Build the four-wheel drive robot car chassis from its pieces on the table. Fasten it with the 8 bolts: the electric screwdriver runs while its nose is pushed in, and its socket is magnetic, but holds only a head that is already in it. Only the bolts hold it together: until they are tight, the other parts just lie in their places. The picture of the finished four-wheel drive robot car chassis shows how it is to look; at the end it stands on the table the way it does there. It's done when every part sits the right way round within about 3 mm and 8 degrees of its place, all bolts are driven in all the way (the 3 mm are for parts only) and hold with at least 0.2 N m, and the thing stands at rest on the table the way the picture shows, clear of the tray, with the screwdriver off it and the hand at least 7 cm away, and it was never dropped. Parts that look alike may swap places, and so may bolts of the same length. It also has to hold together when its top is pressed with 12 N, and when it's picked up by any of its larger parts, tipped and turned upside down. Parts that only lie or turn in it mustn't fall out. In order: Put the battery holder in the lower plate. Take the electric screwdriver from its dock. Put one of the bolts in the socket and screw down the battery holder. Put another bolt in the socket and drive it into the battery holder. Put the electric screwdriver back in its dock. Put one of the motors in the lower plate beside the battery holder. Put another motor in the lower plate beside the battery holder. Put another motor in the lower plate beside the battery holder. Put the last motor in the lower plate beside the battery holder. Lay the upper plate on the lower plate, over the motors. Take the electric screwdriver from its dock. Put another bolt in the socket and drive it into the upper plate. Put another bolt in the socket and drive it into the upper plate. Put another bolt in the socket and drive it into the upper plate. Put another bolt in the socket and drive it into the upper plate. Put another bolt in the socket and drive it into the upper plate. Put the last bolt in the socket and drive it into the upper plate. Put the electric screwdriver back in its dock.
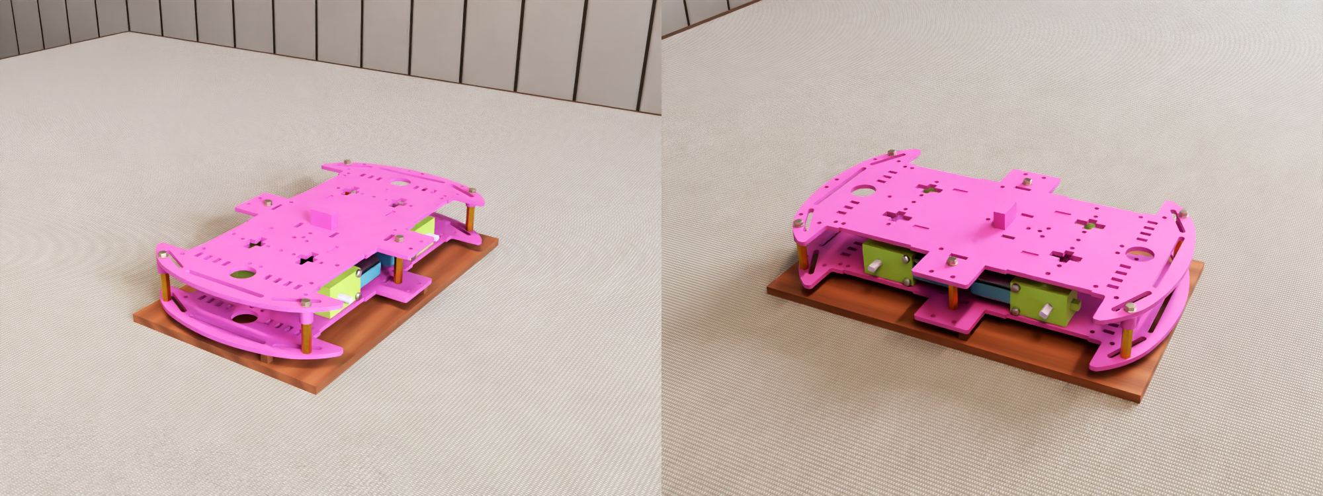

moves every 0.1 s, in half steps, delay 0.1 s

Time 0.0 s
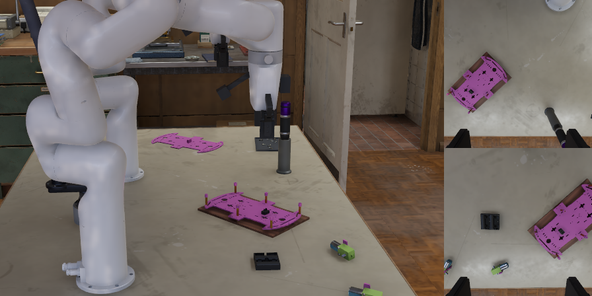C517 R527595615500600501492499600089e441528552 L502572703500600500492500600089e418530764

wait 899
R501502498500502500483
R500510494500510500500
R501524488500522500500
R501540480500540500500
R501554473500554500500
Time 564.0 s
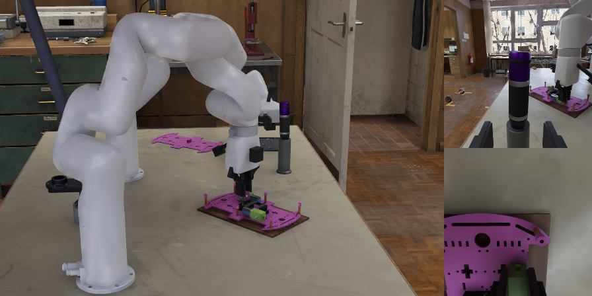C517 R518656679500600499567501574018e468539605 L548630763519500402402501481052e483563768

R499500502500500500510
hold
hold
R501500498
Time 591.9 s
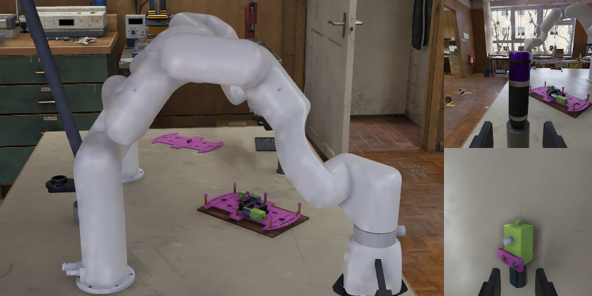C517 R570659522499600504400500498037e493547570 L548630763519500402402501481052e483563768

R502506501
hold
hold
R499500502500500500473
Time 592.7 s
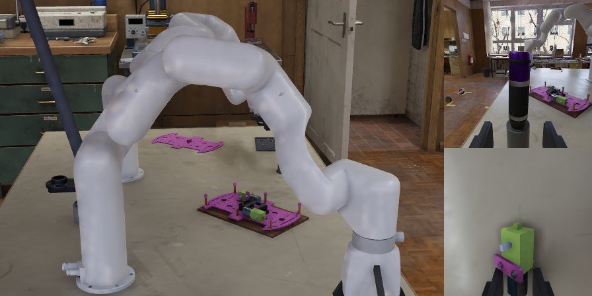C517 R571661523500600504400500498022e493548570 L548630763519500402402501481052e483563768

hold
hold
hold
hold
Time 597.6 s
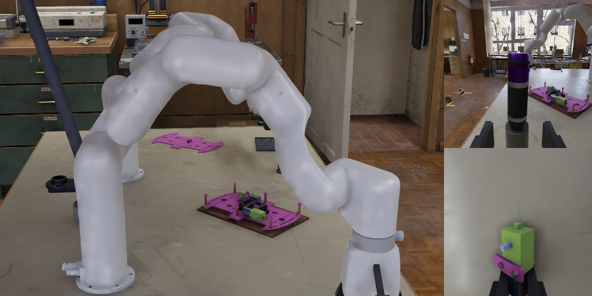C517 R570659523500600504400500498019e492547570 L547629762519500402402501481042e482561767

R494438521509490506500 L462450478504502499500
R488442546515480514500 L456440472505502497500
R483456572523472523500 L451432466505502497500
R477470593530464529500 L448430463504502499500
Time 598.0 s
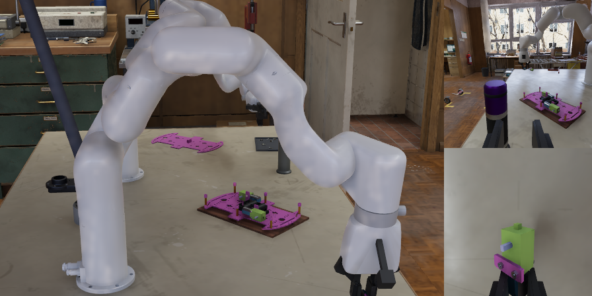C517 R568647533489598514402492483019e488543570 L538616756519503402402502481030e473547761

R475474595534464528500 L447428459507502498500
R473476594539464525500 L449430458507502498500
R473478596541464525500 L452430454507502498500
R475478597543466524500 L455432453507504498500
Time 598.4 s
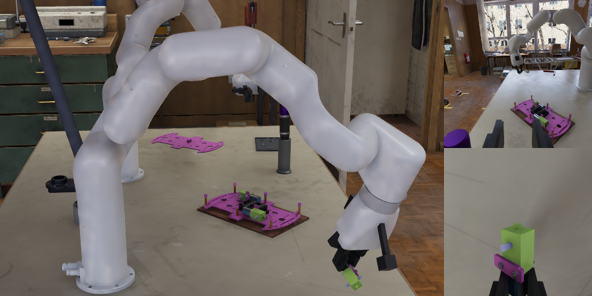C517 R562641556462586535415483450019e492547569 L525599746518508402402505482030e455533752

R475478595544468520500 L460434454509504496500
R475478595547470519500 L462434447512506495500
R476476599549472517500 L464436439512506495500
R476474599551474518500 L471446428514508493500
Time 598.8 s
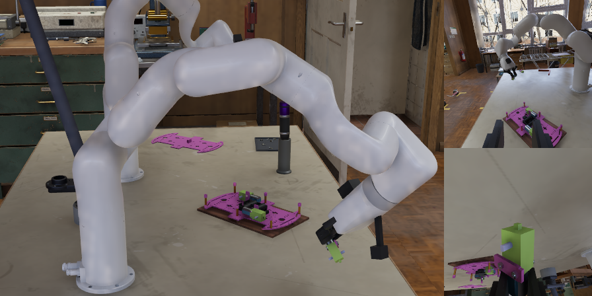C517 R557637575445568549429492431019e498553567 L518586735515514402401510487030e433526745

R478474598552478516500 L483460423519508492500
R478474598554480514500 L498474415520512493500
R476476597555482512500 L511488412521512491500
R476474599555486512500 L524504409521514489500
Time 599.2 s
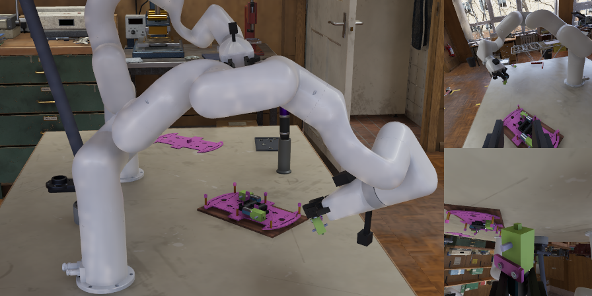C517 R551630599429537561442518421019e503561566 L518580714507529405402518498030e420525741

R476472599557488513500 L536518417523514490500
R477470593557492511500 L544528421523514490500
R476474591555494510500e517534513 L547532430519512491500
R481478582549496509500 L549538432517510492500
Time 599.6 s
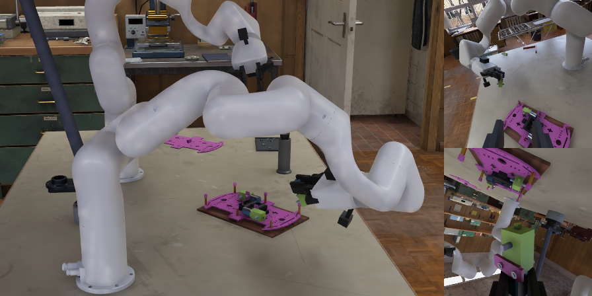C517 R546624619424505564444546431019e507568568 L528587697499544410404524512030e426525740

R483482572544500507500 L547544430517510492500
R488486546530502506500 L541546430515506491500
R492490531517502505500 L539548430510504492500
R496496515510500503500 L537550429508500494500
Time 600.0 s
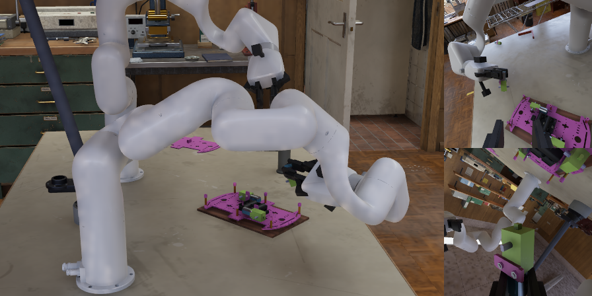C517 R544621629424489564442556441019e509572569 L536597682497552415406527520030e437526737

L532554432505496495500
R502500501 L529558429503494497500
L524564432501490498500
L518566432497486497500
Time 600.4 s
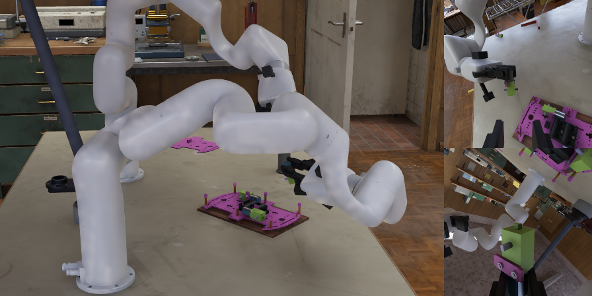C517 R544621629424488564442557441019e509573569 L542608668501554416406529517030e447528733

L511566435494484498500
L507558442494486500500
L506544454496490501500
L505532466
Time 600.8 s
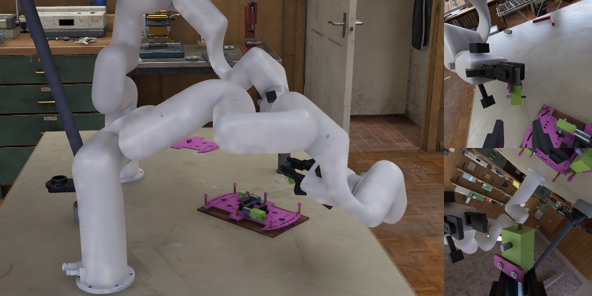C517 R544621629424488564442557441019e509573569 L544620655508551414405529508030e454531729

L502520476
L503508488
L501504496
L502500501
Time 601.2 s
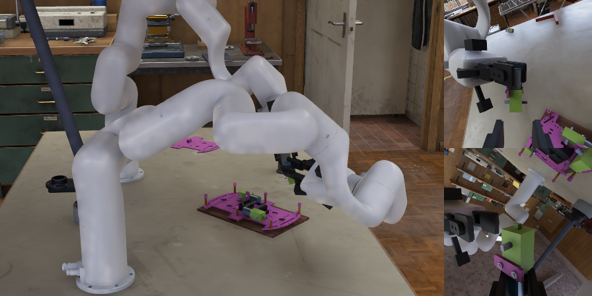C517 R544621629424488564442557441019e509573569 L544622652509550414405529508030e456532728

hold
hold
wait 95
L502504494
L502508486
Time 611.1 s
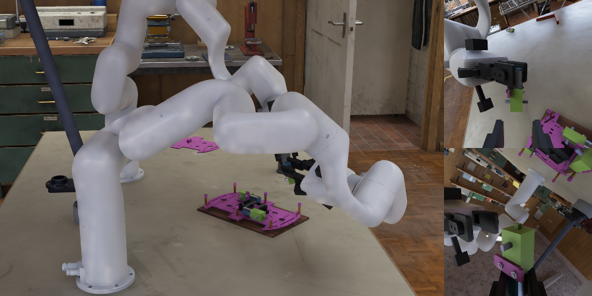C517 R544621629424488564442557441019e509573569 L544623652509550414405529507030e456532728

L503516474498502499500
L506522462498502499500
L506524460499502502500
L504518462
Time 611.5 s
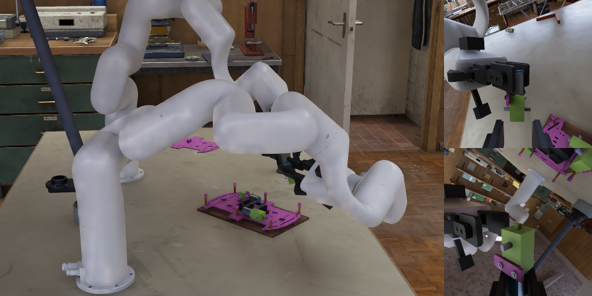C517 R544621629424488564442557441019e509573569 L545627644507550413405529509030e461535725

L503516474
L501510482
L501504488
L501502496
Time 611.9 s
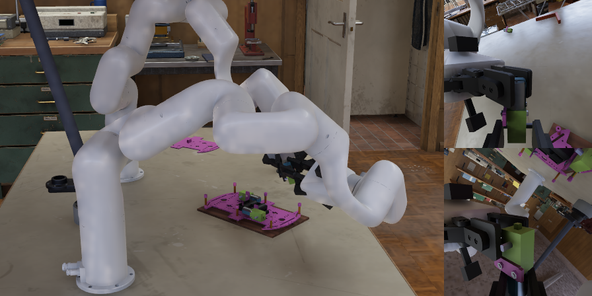C517 R544621629424488564442557441019e509573569 L546629640507550414405529509030e463537723

hold
hold
L500500500500500500479
hold
hold
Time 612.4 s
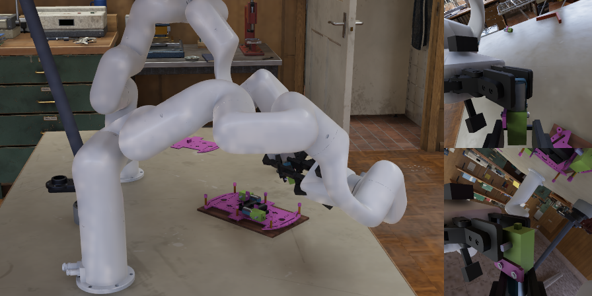C517 R544621629424488564442557441019e509573569 L546629639507550414405528509027e464537723

hold
hold
hold
hold
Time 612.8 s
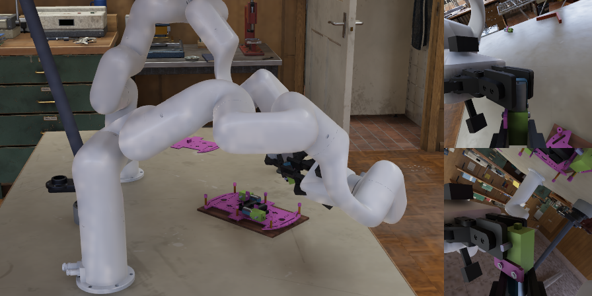C517 R544621629424488563442557441019e509573569 L546629639507550414405529509018e464537723

hold
hold
L500500500
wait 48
R500500500500500500515
hold
hold
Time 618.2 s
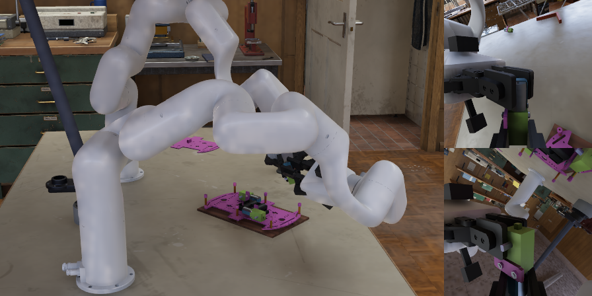C517 R544621629424488564442557441023e509573569 L546629639507550414405528509018e464537723

hold
R501500498
R506502491
R517506482
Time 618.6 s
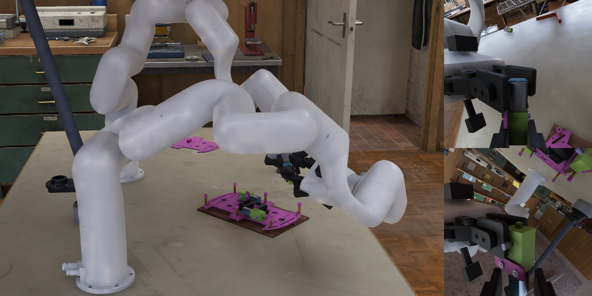C517 R544621628424488563442557441034e510574569 L546629639507550414405528509018e464537723

R533508469
R543506462 L498500501
R545504462 L492502506504496507500
R537504470 L483504510512492516500
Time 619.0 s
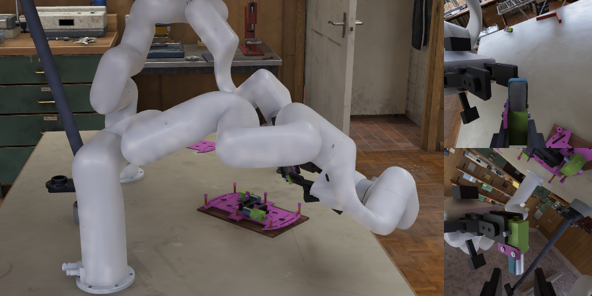C517 R552622621424489564443557441034e512585566 L545630640507550414404528508018e463536723

R524504479 L466508518522488526500
R516504488 L452512527530482535500
R507502496 L445516535537476539500
L443516535539472539500
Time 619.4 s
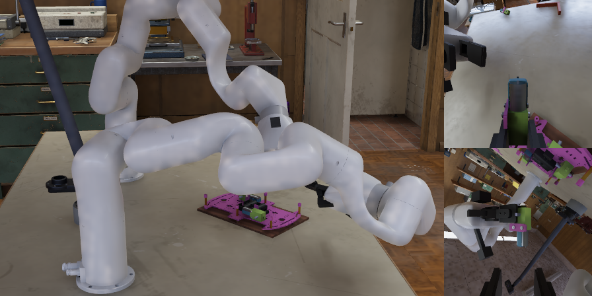C517 R557623618424489563443557441034e514593565 L537632645504566425400505500018e455532723

L442516532542470538500
R500500500 L443516535543468534500
L441514536543464532500
L440516538542462530500
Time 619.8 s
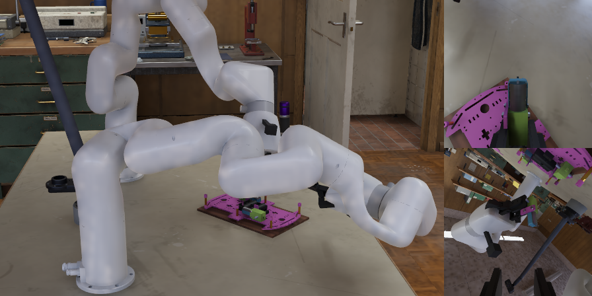C517 R557623617424488563442557441034e514594565 L523636653497588453407480469018e446529725

L441514536545462526500
L443516537546462522500
L445524535543462518500
L448536534540464513500
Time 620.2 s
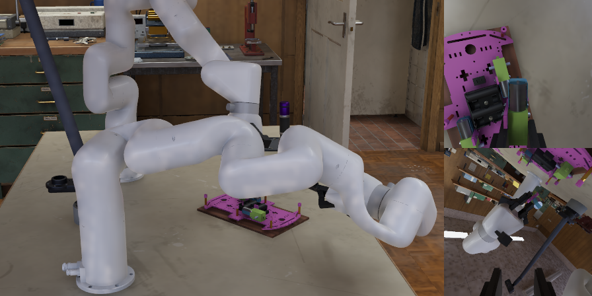C517 R557623617424488563442557441034e514594565 L511639660491597478423479440018e441528726

L461550523529476508500
L481554509514488504500
L493544504
L498524499502500501500
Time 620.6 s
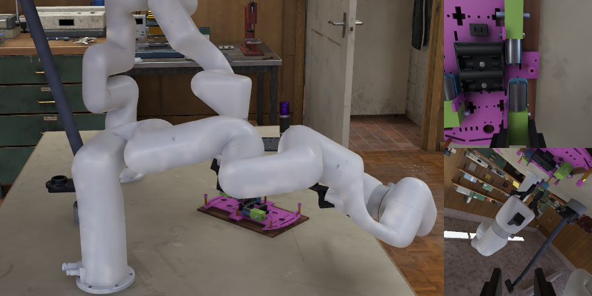C517 R557623618424488563442557441034e514594565 L504650664488599494434488426018e444529722

L500510500
L500502500500500500500
hold
hold
